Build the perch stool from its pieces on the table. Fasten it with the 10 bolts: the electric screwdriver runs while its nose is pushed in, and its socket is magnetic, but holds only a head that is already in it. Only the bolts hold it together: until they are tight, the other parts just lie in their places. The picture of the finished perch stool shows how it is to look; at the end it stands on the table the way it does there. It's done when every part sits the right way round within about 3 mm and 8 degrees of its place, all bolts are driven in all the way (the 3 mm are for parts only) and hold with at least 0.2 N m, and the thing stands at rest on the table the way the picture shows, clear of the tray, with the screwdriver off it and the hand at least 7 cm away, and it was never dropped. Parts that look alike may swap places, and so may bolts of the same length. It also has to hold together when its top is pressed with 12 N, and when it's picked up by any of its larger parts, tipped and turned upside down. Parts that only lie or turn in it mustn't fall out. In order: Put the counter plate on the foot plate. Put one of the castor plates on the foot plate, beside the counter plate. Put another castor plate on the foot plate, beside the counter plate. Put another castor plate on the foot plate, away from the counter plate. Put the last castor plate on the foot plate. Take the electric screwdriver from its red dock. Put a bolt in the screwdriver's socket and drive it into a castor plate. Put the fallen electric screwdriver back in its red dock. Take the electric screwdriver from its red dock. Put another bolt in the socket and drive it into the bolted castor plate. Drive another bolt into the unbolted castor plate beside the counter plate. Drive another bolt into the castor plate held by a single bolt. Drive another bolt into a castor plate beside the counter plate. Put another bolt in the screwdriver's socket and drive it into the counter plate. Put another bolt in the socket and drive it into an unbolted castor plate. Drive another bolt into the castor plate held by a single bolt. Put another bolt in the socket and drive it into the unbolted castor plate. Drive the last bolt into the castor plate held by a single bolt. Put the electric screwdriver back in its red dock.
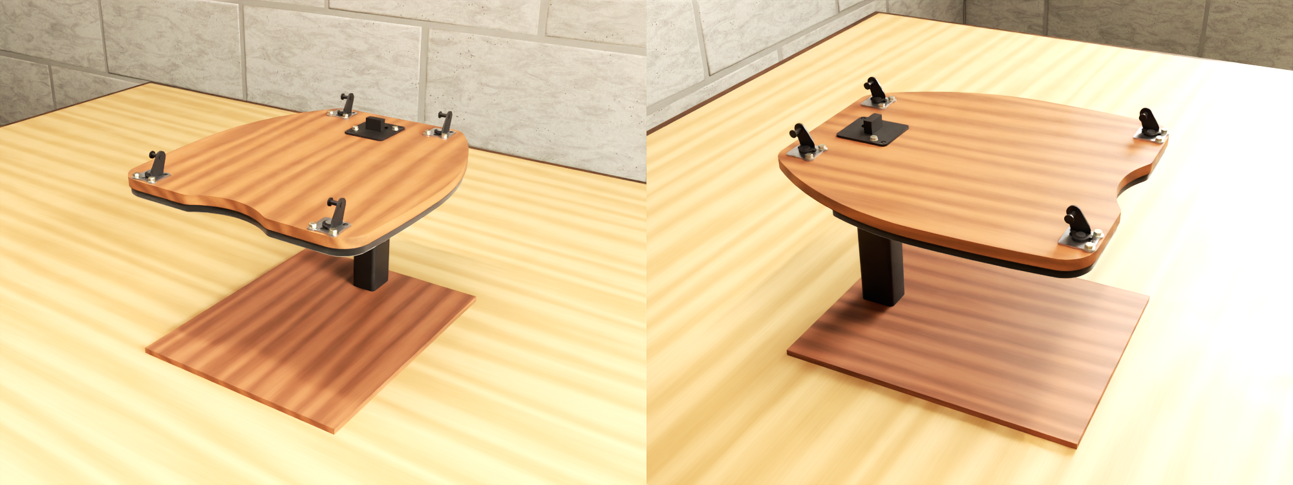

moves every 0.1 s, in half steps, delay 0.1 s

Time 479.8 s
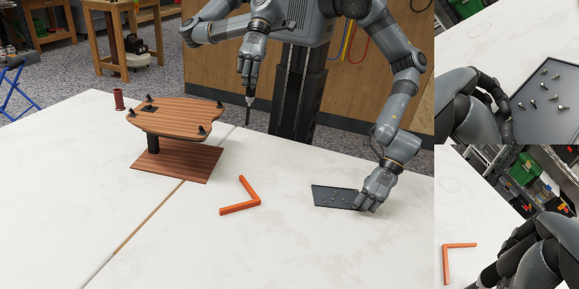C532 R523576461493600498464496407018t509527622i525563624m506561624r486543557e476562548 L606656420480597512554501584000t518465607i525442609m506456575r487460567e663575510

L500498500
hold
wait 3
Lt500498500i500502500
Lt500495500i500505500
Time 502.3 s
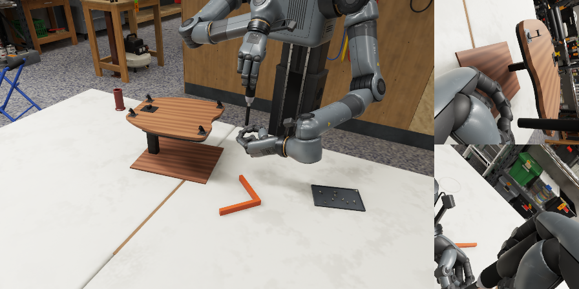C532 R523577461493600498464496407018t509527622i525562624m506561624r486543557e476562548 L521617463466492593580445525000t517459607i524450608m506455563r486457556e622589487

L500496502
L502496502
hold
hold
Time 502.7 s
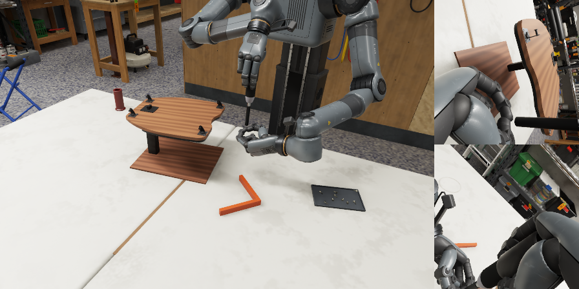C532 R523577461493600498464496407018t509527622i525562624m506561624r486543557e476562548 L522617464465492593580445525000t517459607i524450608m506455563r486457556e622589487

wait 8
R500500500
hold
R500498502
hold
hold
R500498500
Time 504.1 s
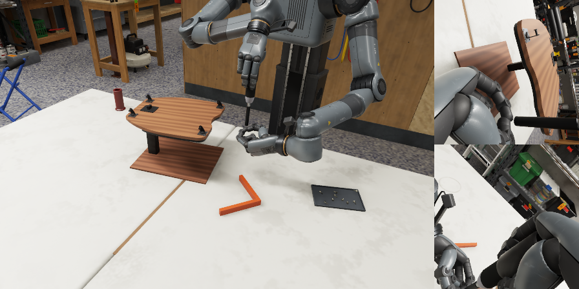C532 R523577461493600498464496407018t509527622i525562624m506561624r486543557e476562548 L522616464465492593580445525000t517459607i524450608m506455563r486457556e622589487

hold
hold
hold
R500498500
hold
hold
hold
R500500502
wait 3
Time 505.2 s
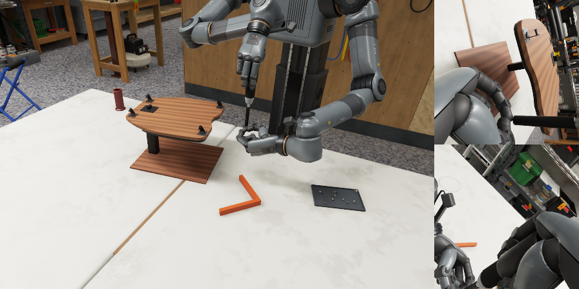C532 R522577461493600498464496407018t509527622i525562624m506561624r486543557e475562548 L522617464465492593580445525000t517459607i524450608m506455563r486457556e622589487

hold
hold
hold
R500498500
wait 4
Re579588510
hold
L502498502
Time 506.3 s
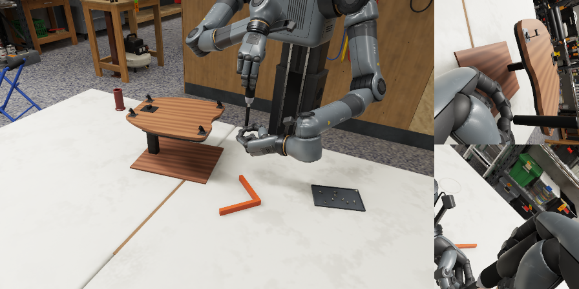C532 R522577461494600498464496407018t509527622i525562624m506561624r486543557e486573549 L522617464465492593580445525000t517459607i524450608m506455563r486457556e622589487

Rt510534487
hold
hold
hold
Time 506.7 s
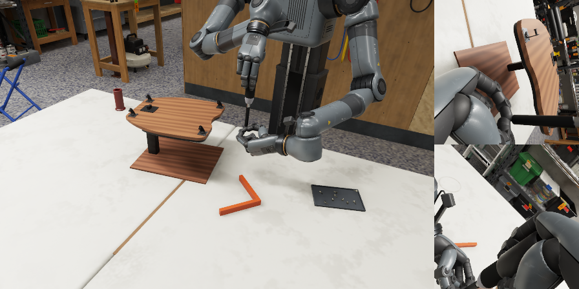C532 R522577461494600498464496407018t509527622i525563624m506561624r486543557e485573549 L521616464465492593580445525000t517459607i524450608m506455563r486457556e623589487

R502500500
hold
hold
hold
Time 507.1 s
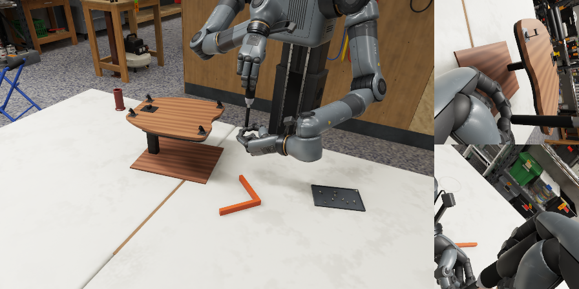C532 R522578461493600498464496407018t509527622i525563624m506561624r486543557e486573549 L522616464465492593580445525000t517459607i524450608m506455563r486457556e623589487

hold
Lt501497499
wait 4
R498498500
R494498497
R498498500 Li500504498
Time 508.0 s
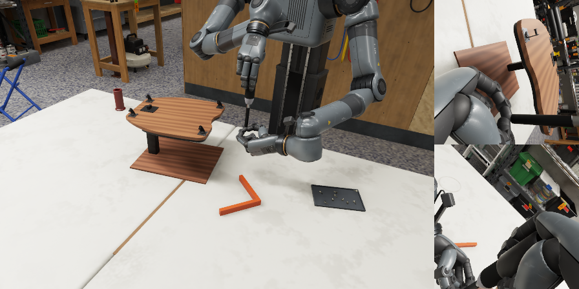C532 R522578460494600498464496407018t509527622i525563624m506561624r486543557e485573550 L522616464465492593580445525000t517458607i524450608m506455563r486457556e623589487

R504500502 L500500500
R510498503
R509498505 Lt501496499
R504498502
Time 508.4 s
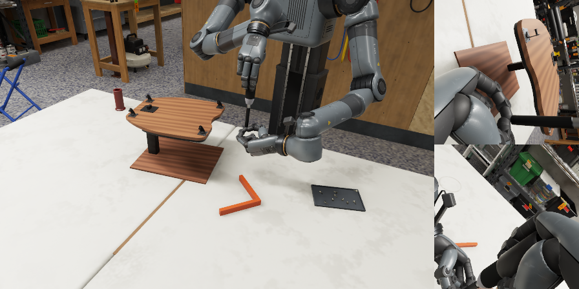C532 R523578461493600498464496407018t509527622i525563624m506561624r486543557e486573549 L522617464465492593580445525000t517458607i524451609m506455563r486457556e622589487

R496500498 Lt501496498
R491498495 Li500504497
R490498497
R498498502 Lt501496498
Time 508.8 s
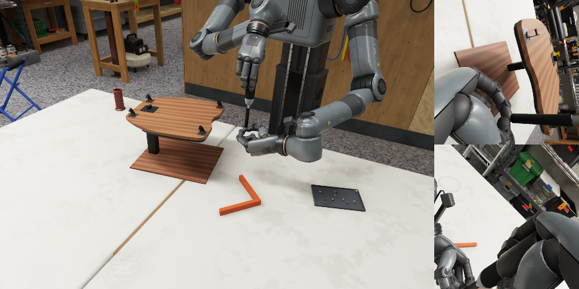C532 R522578460494600498464496407018t509527622i525563624m506561624r486543557e485573549 L522617464465492593580445525000t517458607i524451609m506455563r486457556e622589487

R505498505
R507498507
R507498507
hold
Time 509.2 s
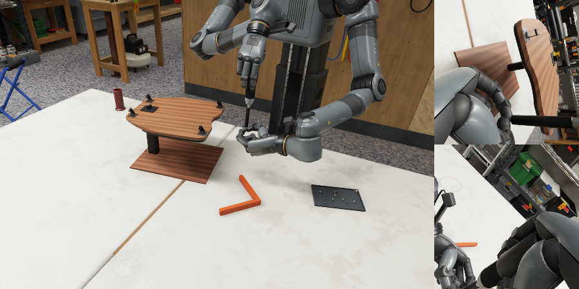C532 R523578461493600498464496407018t509527622i525563624m506561624r486543557e486573550 L522616464465492593580445525000t517458607i524451609m506455563r486457556e622589487

R496498500
R490498497
R490498497
R498498500
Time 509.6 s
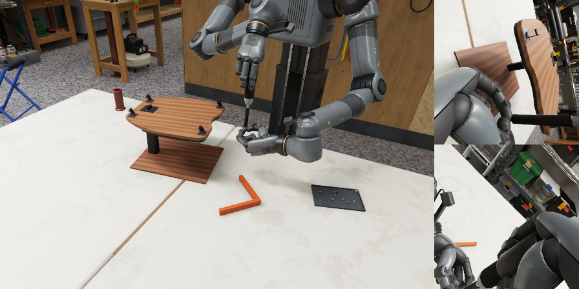C532 R521578461494600498464496407018t509527622i525563624m506561624r486543557e485573550 L522617464465492593580445525000t517458607i524451609m506455563r486457556e622589487

R505498505
R507498505
R508498503
R504498500
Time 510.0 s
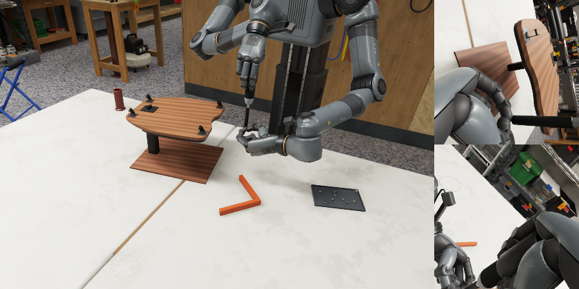C532 R523578461493600498464496407018t509527622i525563624m506561624r486543557e486573550 L522616464465492593580445525000t517458607i524451608m506455563r486457556e622589487

R498498498
R498498498500488500500t509534487
R500498500500472500500
R500500504500464500500
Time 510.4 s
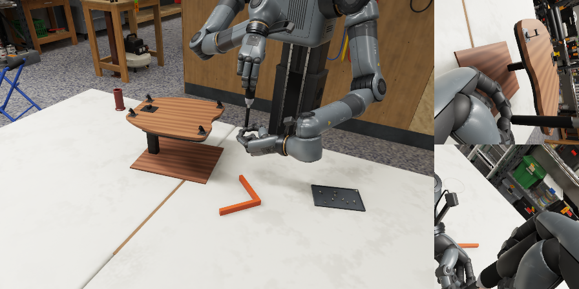C532 R523578461494600498474496404017t508528622i525562624m506561624r486543557e484573551 L522617464465492593580445525000t517458607i524451608m506455563r486457556e622589487

R500498504500464500500
R502498502500464500500
R504500502500464498500
R502500502500464498500
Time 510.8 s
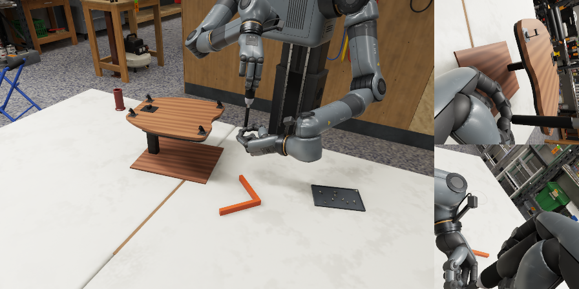C532 R523578461495600496502496400017t508528622i525562624m506561624r486543557e480572555 L522617464465492593580445525000t517458607i524451608m506455563r486457556e622589487

R501498504500464500500
R500498504498464500500
R500498502498464500500
R500498502500464500500
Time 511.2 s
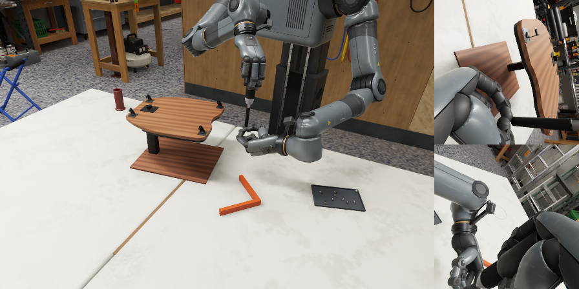C532 R524578462496600495529496405017t508528622i525562624m506561624r486543557e476571557 L522617464465492593580445525000t517458607i524450608m506455563r486457556e622589487

R502498502500464498500 Lt501497499i500504498m500500501
R500498502500466498500t511533487 Lr500500501
R500500504500466500500 Lm500501502r500501502
R500500504500464500500 Lm500501502
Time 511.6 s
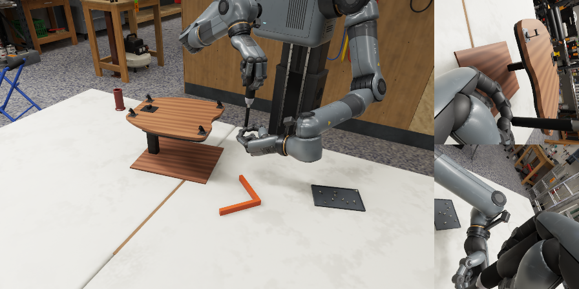C532 R524578462498600494554496416017t508527622i525562624m506561624r486543557e474569558 L522617464465492593580445525000t517458607i524450609m506455564r486458557e622589487

R500498502500464500500t510534487
R500498502500464500500 Lr500500501
R500498502498464500500
R500498502498464498500
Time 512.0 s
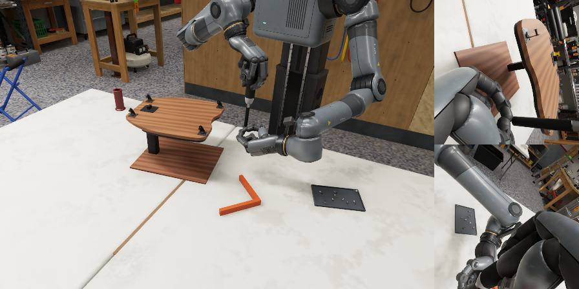C532 R524578463499600494576496435017t508527622i525562624m506561624r486543557e472566556 L522617464465492593580445525000t517458607i524451609m506456566r487458559e622589487

R500500504500464498500
R500500504500464500500 Lt501498499i500502499m500500502r500501502
R500498502500464500500 Lm500500503
R500498502500464500500 Lt501497499i500504498m500500502
